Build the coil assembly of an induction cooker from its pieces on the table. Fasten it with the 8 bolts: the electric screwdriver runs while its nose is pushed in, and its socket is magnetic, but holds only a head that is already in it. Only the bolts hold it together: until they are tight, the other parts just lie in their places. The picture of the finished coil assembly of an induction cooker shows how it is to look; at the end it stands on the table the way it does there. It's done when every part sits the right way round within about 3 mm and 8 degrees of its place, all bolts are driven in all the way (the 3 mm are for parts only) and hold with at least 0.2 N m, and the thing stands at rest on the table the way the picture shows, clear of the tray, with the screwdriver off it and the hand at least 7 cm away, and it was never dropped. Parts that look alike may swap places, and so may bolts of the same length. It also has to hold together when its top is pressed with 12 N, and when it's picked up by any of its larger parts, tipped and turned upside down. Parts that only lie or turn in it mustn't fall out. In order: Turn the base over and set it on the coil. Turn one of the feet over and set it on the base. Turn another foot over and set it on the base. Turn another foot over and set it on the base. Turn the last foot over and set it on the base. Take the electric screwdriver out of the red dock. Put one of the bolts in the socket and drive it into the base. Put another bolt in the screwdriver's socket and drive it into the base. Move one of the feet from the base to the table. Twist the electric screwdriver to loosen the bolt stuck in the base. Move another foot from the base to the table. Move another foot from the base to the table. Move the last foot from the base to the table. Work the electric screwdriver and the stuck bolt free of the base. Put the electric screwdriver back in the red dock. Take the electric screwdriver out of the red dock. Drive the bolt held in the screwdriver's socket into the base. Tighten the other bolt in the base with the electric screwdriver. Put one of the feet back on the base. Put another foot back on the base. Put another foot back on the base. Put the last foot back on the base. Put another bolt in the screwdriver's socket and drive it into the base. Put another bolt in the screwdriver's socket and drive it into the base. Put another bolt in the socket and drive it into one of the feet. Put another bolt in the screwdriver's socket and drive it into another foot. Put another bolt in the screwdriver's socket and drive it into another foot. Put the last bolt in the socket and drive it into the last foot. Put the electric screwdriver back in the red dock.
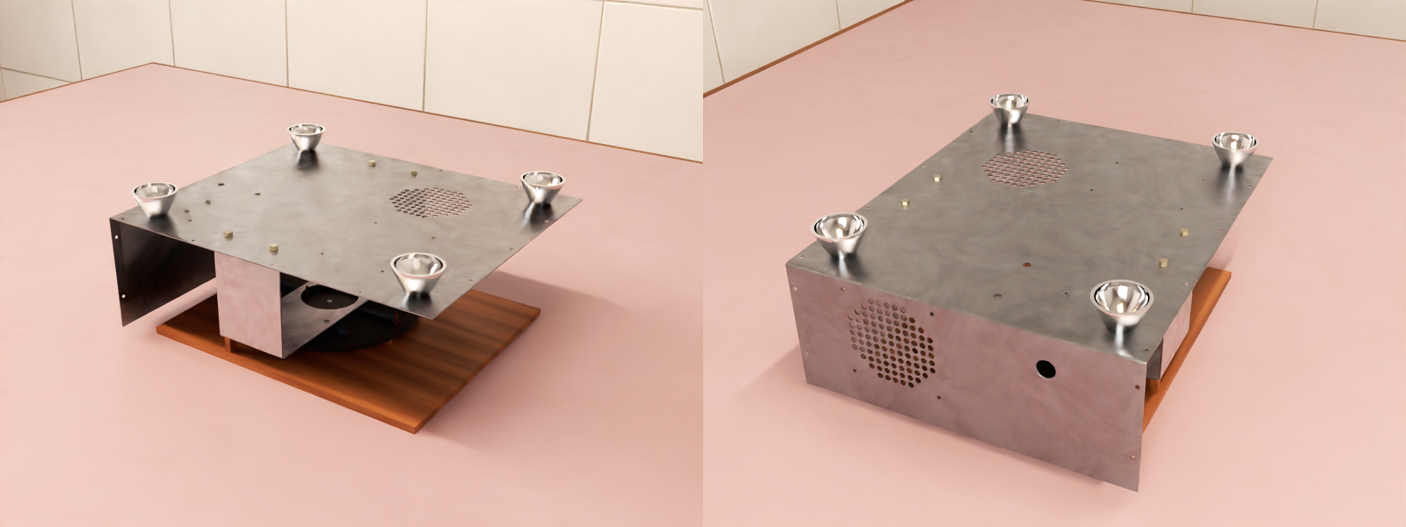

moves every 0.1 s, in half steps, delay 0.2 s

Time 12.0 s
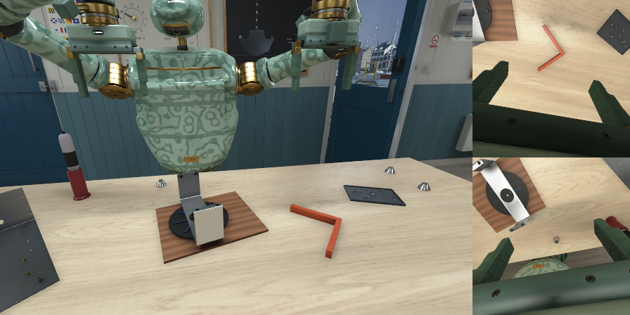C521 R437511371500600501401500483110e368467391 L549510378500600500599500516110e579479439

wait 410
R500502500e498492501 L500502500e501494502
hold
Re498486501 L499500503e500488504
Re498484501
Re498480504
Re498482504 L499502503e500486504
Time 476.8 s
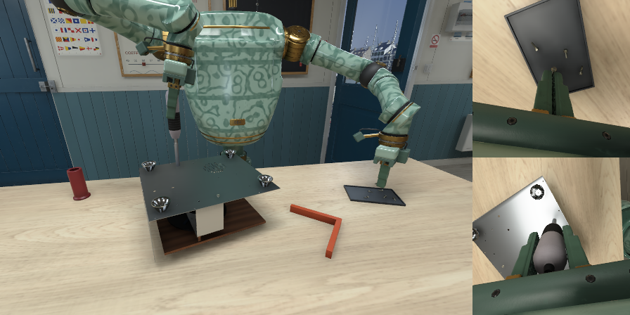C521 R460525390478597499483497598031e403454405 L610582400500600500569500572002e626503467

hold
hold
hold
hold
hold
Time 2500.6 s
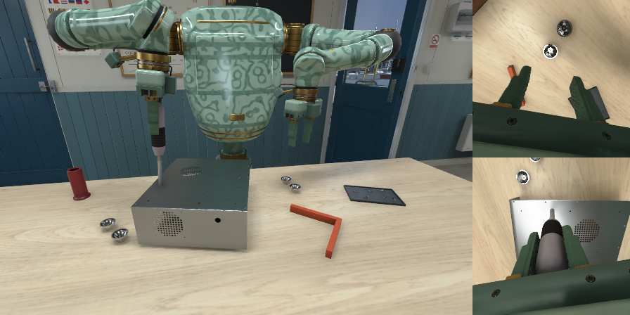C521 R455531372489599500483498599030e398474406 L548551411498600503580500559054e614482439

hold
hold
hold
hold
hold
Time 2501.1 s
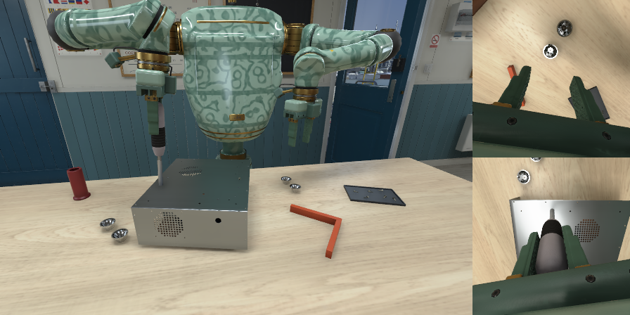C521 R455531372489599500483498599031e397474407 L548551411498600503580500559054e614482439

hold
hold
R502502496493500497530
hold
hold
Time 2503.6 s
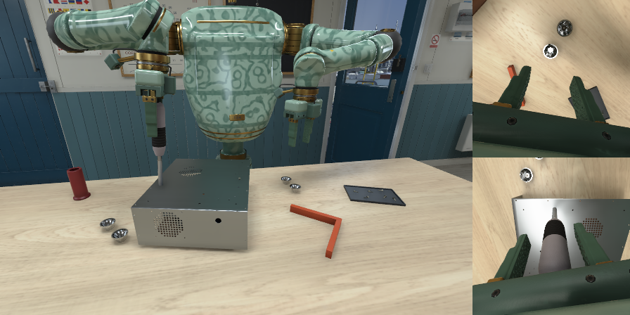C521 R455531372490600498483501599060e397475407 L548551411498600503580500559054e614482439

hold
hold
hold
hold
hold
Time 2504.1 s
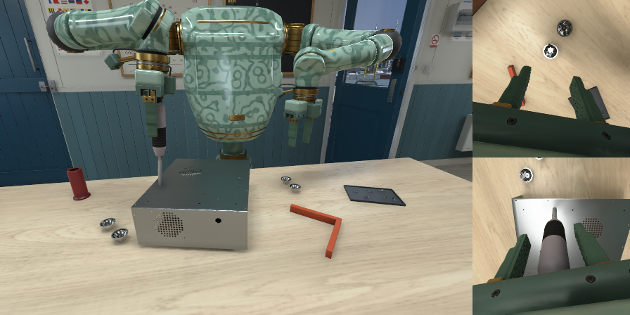C521 R455531372490600498483501599060e397475407 L548551411498600503580500559054e614482439

hold
hold
hold
hold
hold
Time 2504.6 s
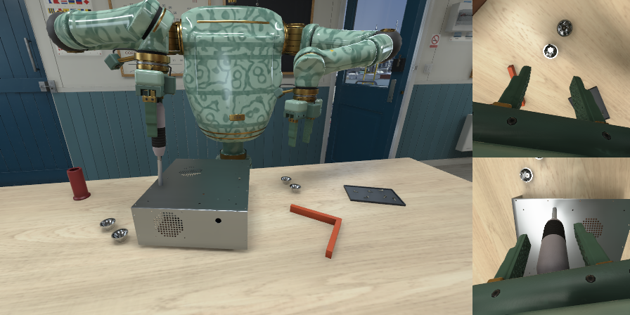C521 R455531372490600498483501599060e397475407 L548551411498600503580500559054e614482439

hold
hold
hold
hold
hold
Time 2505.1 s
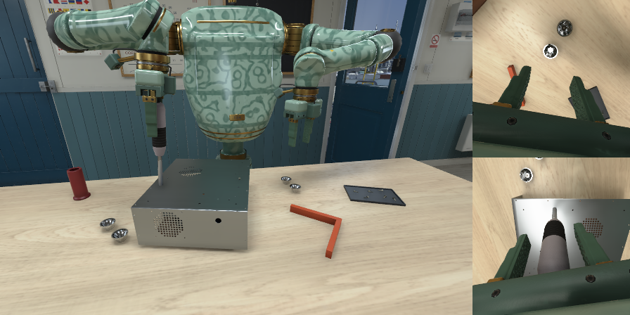C521 R455531372490600498483501599060e397475407 L548551411498600503580500559054e614482439

hold
R501498502500500500478
hold
hold
R500500500
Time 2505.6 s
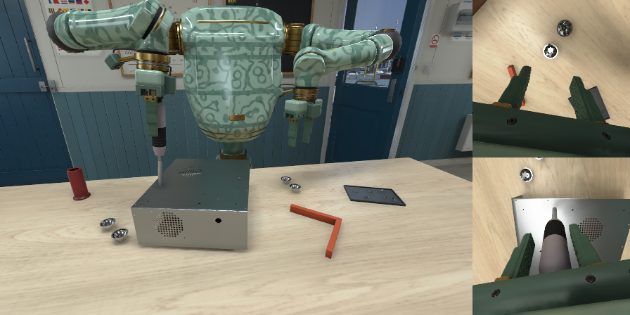C521 R455531372490600498483501599038e397475407 L548551411498600503580500559054e614482439

hold
hold
hold
hold
hold
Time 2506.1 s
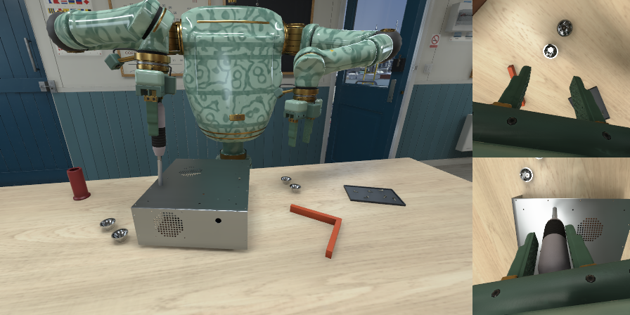C521 R455531372490600498483501599038e397475407 L548551411498600503580500559054e614482439

hold
hold
hold
hold
hold
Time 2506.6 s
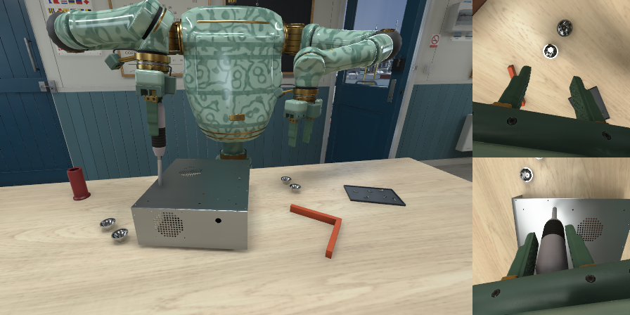C521 R455531372490600498483501599038e397475407 L548551411498600503580500559054e614482439

hold
hold
hold
hold
hold
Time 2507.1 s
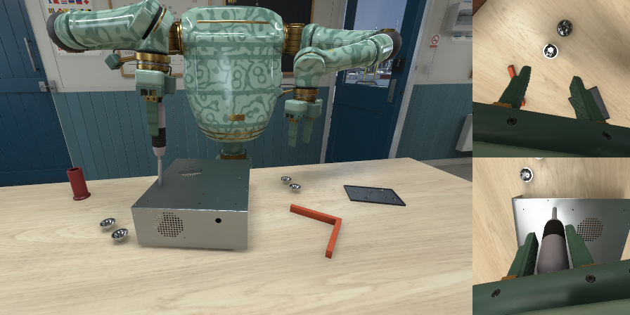C521 R455531372490600498483501599038e397475407 L548551411498600503580500559054e614482439

hold
hold
hold
hold
hold
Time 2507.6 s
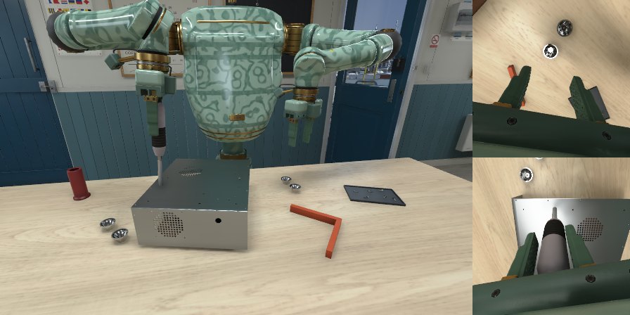C521 R455531372490600498483501599038e397475407 L548551411498600503580500559054e614482439

hold
hold
hold
hold
hold
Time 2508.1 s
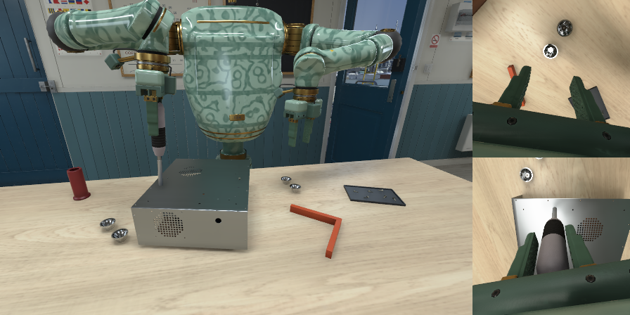C521 R455531372490600498483501599038e397475407 L548551411498600503580500559054e614482439

hold
hold
hold
hold
hold
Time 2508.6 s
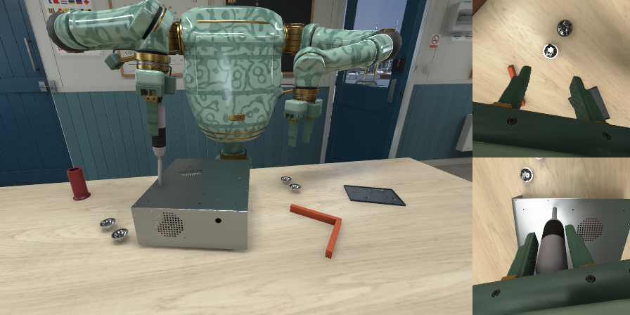C521 R455531372490600498483501599038e397475407 L548551411498600503580500559054e614482439

hold
hold
hold
hold
hold
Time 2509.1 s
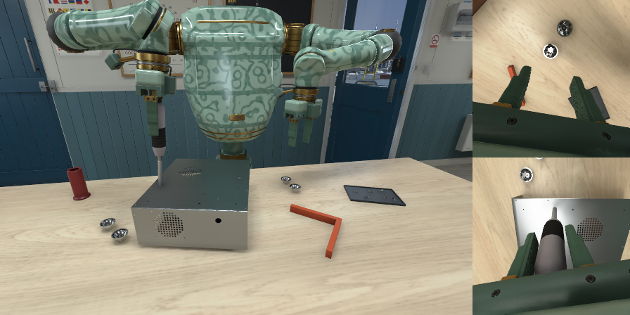C521 R455531372490600498483501599038e397475407 L548551411498600503580500559054e614482439

hold
hold
hold
hold
hold
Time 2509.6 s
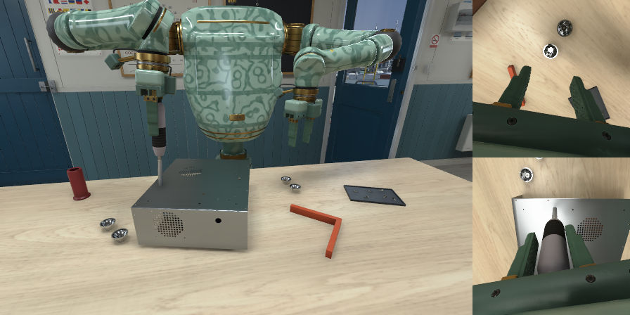C521 R455531372490600498483501599038e397475407 L548551411498600503580500559054e614482439

hold
hold
hold
hold
hold
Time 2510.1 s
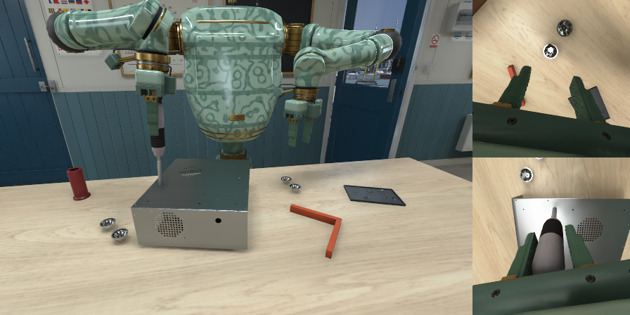C521 R455531372490600498483501599038e397475407 L548551411498600503580500559054e614482439

hold
hold
hold
hold
hold
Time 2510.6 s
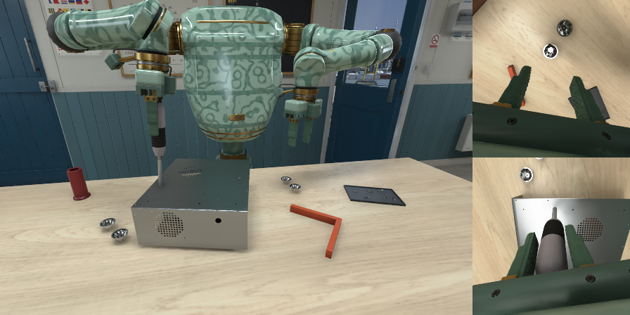C521 R455531372490600498483501599038e397475407 L548551411498600503580500559054e614482439

hold
hold
hold
hold
hold
